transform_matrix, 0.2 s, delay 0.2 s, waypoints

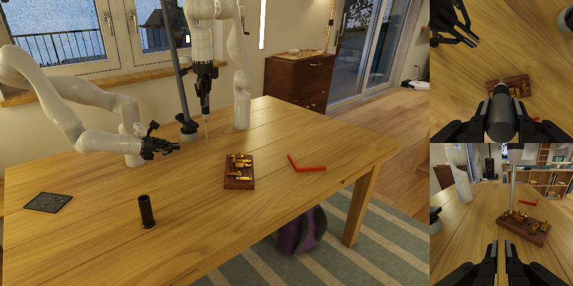R 326 -242 178, 2 94 -35, 100 -2 0, 10. L 353 -104 350, 1 0 -100, -63 78 -1, 31. Camera 1186 -616 687, -73 49 -48, 57 82 -3
right matrix: 0.005 1.000 0.019 0.326 0.346 -0.019 0.938 -0.242 0.938 0.002 -0.346 0.178; gripper: 0.010
left matrix: -0.778 -0.629 0.010 0.353 -0.629 0.778 0.002 -0.104 -0.009 -0.005 -1.000 0.350; gripper: 0.031

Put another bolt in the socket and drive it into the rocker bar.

right matrix: 0.067 0.993 0.092 0.300 0.586 -0.114 0.803 -0.314 0.808 0.000 -0.589 0.161
left matrix: -0.775 -0.632 0.007 0.389 -0.632 0.775 0.002 -0.015 -0.007 -0.003 -1.000 0.320; gripper: 0.000
